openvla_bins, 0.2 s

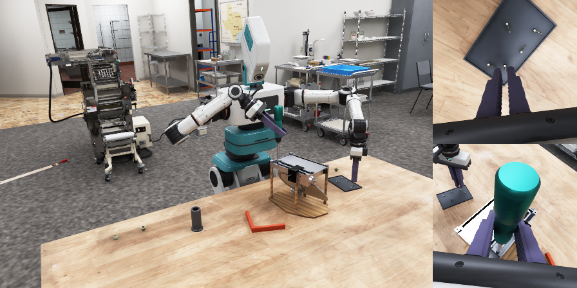R 275 -49 1399, 76 65 -3, -32 33 -89, 30. L 651 162 1588, 6 94 34, 42 -33 84, 10. Base. Camera 768, -5 -94 -34

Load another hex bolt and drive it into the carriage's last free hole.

128 131 130 128 128 128 0 128 128 128 128 128 128 20 128 128 128
